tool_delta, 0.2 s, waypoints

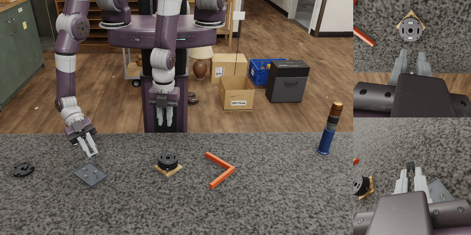R -286 633 790, 53 49 -69, -85 26 -46, 13. L -40 542 852, 1 100 1, -98 1 18, 20. Base. Camera 748, 0 53 85, 100 0 0

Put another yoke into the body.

R501446515525513481487 L518526496500500503500 B500500500
